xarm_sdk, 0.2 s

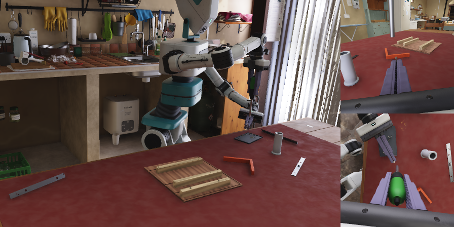R 439 -112 290, 1 0 -100, 81 -58 1, 30. L 430 -88 97, 0 -99 -13, -99 -2 12, 2. Base. Camera 589 -1949 702, -29 91 -29, 95 31 5
right.set_servo_cartesian([438.6, -112.4, 289.7, 179.6, -0.4, 54.4])
right.set_gripper_position(199)
left.set_servo_cartesian([429.7, -87.8, 97.0, 138.2, -79.6, -47.5])
left.set_gripper_position(14)
base.move(0.0, 0.0, 0.0)

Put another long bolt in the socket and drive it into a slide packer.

right.set_servo_cartesian([431.4, -100.1, 291.4, 179.6, 0.1, 56.4])
right.set_gripper_position(0)
left.set_servo_cartesian([430.2, -88.1, 98.8, 154.0, -85.4, -63.6])
left.set_gripper_position(29)
base.move(-0.1, 0.0, 0.0)
